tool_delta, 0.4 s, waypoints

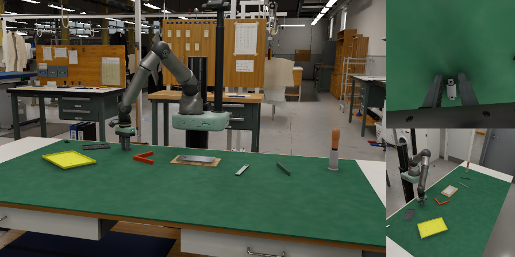R -365 519 2032, 0 100 0, -79 0 61, 24. Base. Camera 532, 0 20 98, 100 -1 0

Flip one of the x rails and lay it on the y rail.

R495500499
